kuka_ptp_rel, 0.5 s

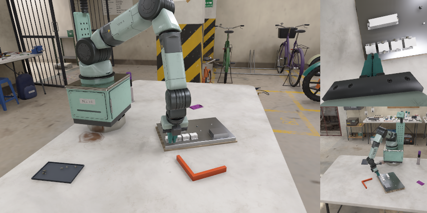R joints 13 59 -16 104 42 46 3, 380 -155 808, -18 35 -92, 90 44 0, 6. Camera 550 -932 1271, -25 89 -37, 97 26 -2

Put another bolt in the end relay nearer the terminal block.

PTP_REL {A1 0.42, A2 0.19, A3 0.16, A4 0.37, A5 0.11, A6 -0.50, A7 -0.59}
GRIP(3.9)
